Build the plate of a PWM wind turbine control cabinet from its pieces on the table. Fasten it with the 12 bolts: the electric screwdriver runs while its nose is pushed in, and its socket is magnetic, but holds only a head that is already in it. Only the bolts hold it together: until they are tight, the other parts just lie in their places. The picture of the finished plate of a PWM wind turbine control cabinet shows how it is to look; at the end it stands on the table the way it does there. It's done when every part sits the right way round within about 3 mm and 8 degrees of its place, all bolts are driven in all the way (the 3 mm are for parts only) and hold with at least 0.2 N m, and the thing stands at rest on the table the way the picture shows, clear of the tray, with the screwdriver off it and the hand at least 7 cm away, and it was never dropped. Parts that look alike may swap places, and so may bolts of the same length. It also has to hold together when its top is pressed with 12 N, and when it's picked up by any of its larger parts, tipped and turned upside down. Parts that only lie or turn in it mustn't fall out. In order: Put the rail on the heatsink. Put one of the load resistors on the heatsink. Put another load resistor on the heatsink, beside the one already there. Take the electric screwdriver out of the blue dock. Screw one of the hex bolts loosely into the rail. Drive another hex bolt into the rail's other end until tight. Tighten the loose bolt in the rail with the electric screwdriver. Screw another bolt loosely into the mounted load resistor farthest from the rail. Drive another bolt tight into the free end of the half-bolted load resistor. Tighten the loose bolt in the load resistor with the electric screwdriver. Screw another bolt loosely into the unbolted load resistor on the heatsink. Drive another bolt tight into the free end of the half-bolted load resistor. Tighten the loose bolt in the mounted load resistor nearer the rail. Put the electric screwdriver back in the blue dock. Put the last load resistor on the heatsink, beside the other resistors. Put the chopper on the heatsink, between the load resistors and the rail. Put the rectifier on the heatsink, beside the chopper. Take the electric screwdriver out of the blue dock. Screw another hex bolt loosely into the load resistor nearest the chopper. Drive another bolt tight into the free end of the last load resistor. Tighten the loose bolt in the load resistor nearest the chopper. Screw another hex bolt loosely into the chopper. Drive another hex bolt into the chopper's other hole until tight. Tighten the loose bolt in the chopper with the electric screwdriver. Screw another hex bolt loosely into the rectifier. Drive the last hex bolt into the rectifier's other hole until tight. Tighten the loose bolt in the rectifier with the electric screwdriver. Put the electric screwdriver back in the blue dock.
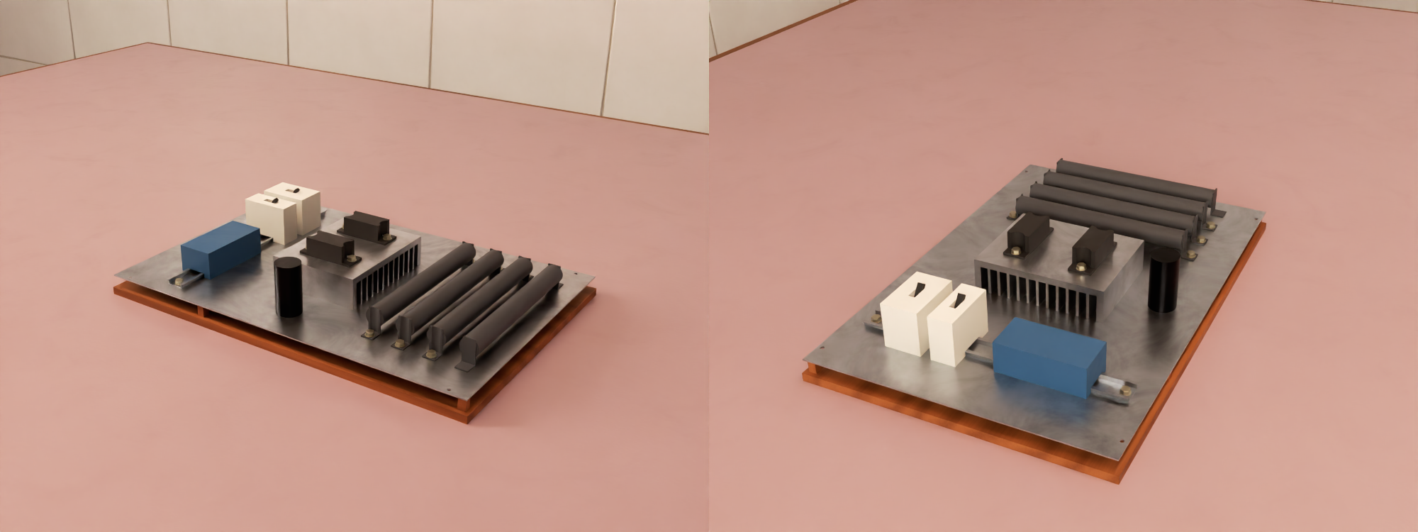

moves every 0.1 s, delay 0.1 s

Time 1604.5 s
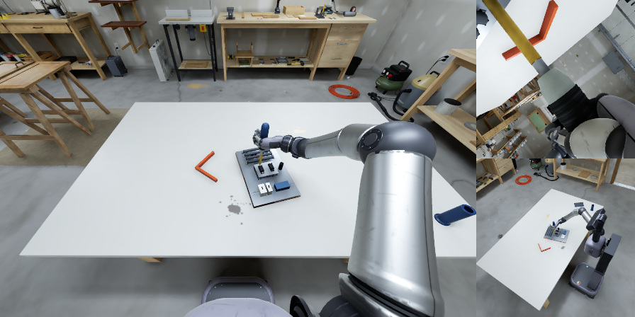C550 R524616378463508593409516462000t514555598i517560605m504532602r490544600e565552296 E500550

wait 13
R498499498
hold
R498500497
R499500497t501509495
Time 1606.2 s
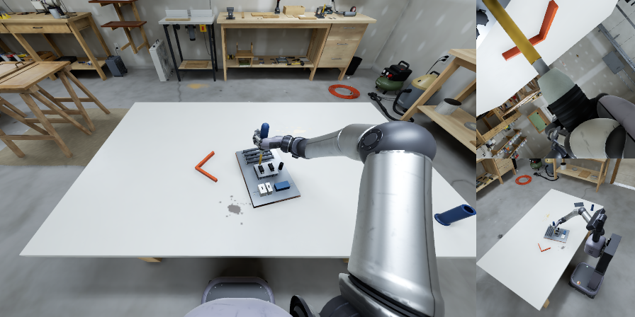C550 R524617378463508593409516462000t514555598i517560605m504532602r490544600e564552296 E500550

hold
hold
Rt501511494
hold
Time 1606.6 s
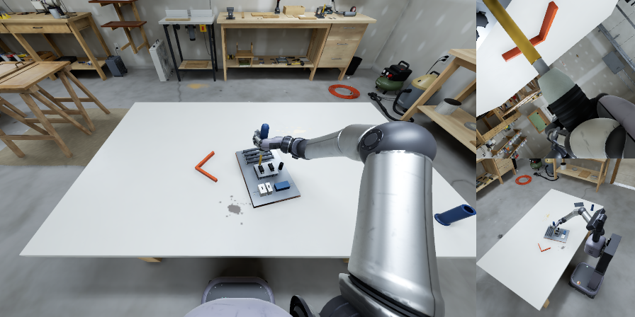C550 R524617378463508593409516462000t514554599i517560605m504532602r490544600e565552296 E500550

Rm500498499
Rt501512493m500499500r500499500
hold
R499498498
R499499498m500497498r500501500
R499500498r500502501
R499501498
R499501498
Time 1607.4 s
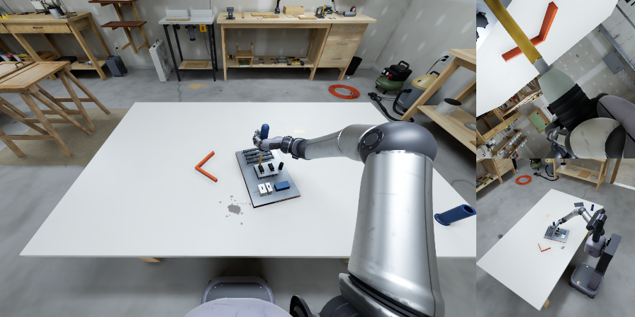C550 R524617378463508593409516462000t514554599i517560605m504532602r490544600e565552296 E500550

R499501498m500498499
hold
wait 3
Rm500498500r500499499
hold
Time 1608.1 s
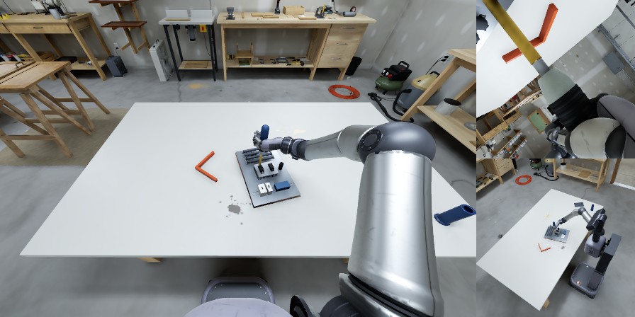C550 R524618377463508593409516462000t514554599i517560605m504532602r490545601e565553297 E500550

hold
Rm500496498
hold
R499498499
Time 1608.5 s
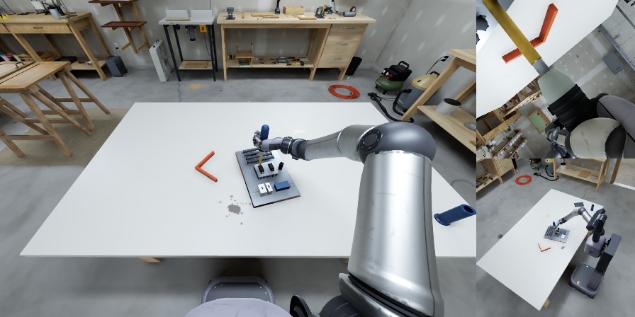C550 R524618377463508593409516462000t514554599i517560605m504533603r490544600e565553297 E500550

R499497500
R499496500
hold
R498495499
Rt501512493
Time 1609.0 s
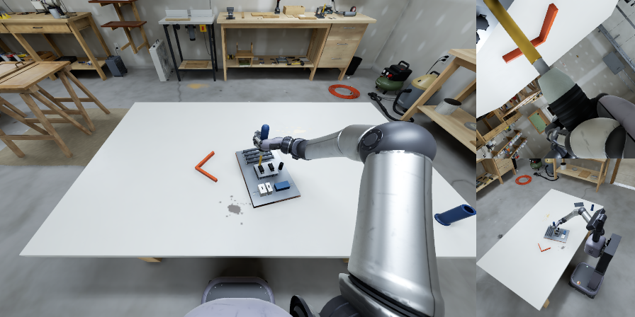C550 R524617377463508593409516462000t514554599i517560605m504533603r490544600e565552296 E500550

R499497498
R500499498m500496497
R500500498
Re504503500
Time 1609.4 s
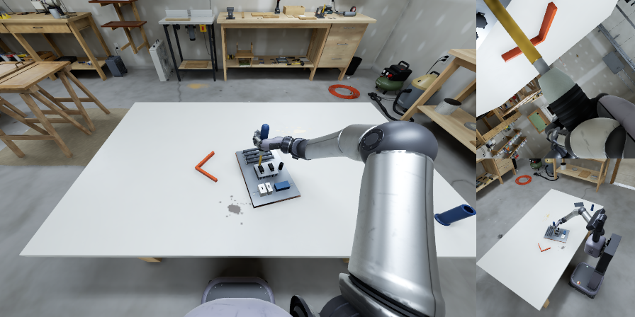C550 R524617377463508593409516462000t514554599i517560605m504533602r490544600e565552296 E500550

R499501499m500497499
Rm500498499
hold
Rm500497498
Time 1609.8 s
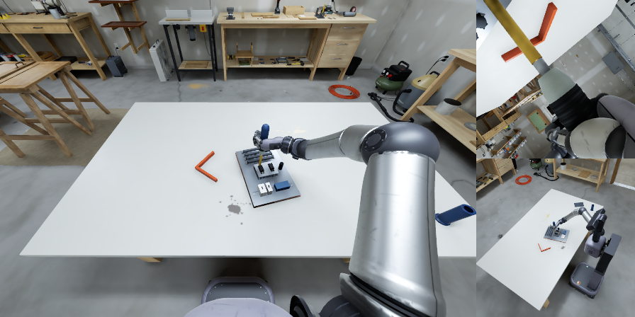C550 R524617377463508593409516462000t514554599i517560605m504532602r490544600e566552296 E500550

R499501499
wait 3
Rt502512492
hold
hold
R499500499t501510494
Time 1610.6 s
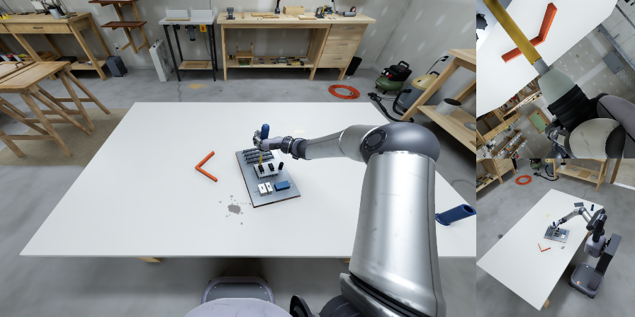C550 R524617377463508593409516462000t514556598i517560605m504532602r490544600e566552296 E500550

R499498499
R499496499
R499496499501500500500
R499495499
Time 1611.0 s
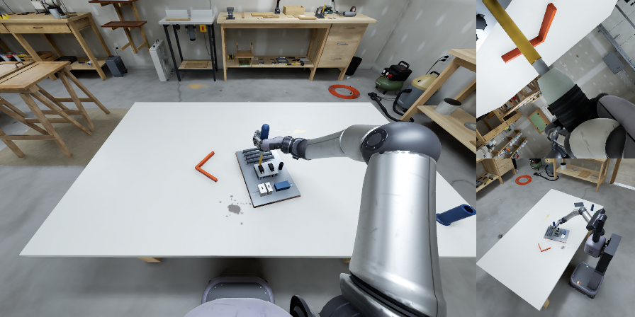C550 R524617377463509593409516462000t514555598i517560605m504532602r490544600e566552296 E500550

hold
hold
hold
R498498499
R498499499
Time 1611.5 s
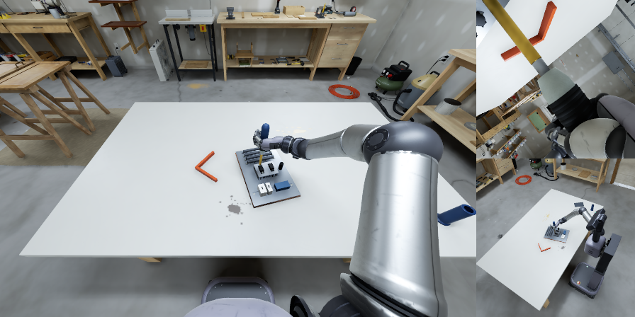C550 R524616377463507593409516462000t514555598i517560605m504532602r490544600e566552296 E500550

R497500499
R498501499
R498501500
R499501500
R499501499
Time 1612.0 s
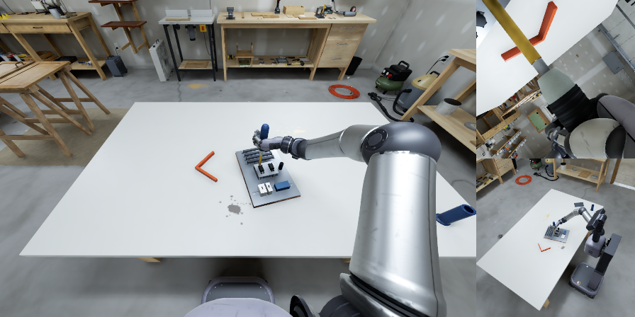C550 R524617377463507593409516462000t514555598i517560605m504532602r490544600e566552296 E500550

R499501498
hold
hold
R499499499
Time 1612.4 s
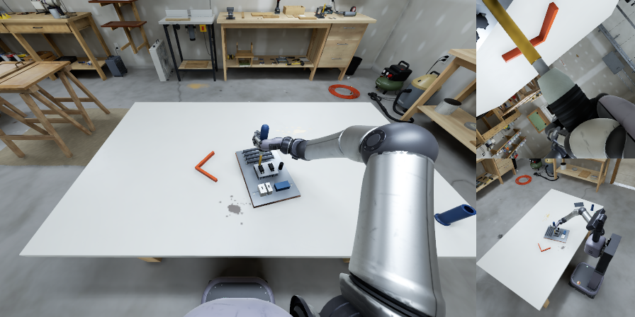C550 R524617377463507593409516462000t514555598i517560605m504532602r490544600e566553296 E500550

hold
hold
hold
hold
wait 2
